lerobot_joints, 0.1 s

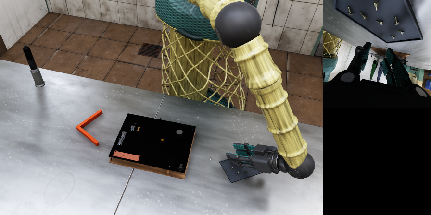R joints 108 29 18 85 -44 -92 4, 599 -431 824, -82 -22 -52, 27 -96 -1, 42. Torso joints 679. Base. Camera 960 -1036 1762, -55 41 -73, 60 80 0
{"j1.pos": 107.8, "j2.pos": 29.1, "j3.pos": 17.6, "j4.pos": 84.9, "j5.pos": -44.4, "j6.pos": -91.7, "j7.pos": 4.0, "grip.pos": 37, "t1.pos": 679.0, "forward.pos": 0.0, "left.pos": 0.0, "turn_left.pos": 0.0}

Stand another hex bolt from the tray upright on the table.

{"j1.pos": 104.5, "j2.pos": 26.0, "j3.pos": 17.4, "j4.pos": 80.5, "j5.pos": -43.3, "j6.pos": -97.2, "j7.pos": 1.9, "grip.pos": 37, "t1.pos": 679.0, "forward.pos": 0.0, "left.pos": 0.0, "turn_left.pos": 0.0}
